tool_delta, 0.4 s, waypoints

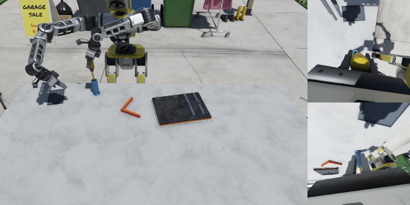R -534 842 1099, 45 82 36, -63 0 78, 14. L -386 752 1198, -37 93 4, 10 0 99, 37. Base. Camera 978, 0 66 75, 100 0 0

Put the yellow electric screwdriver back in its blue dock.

R500500500500500500500 L480501548502500498490 B500500500
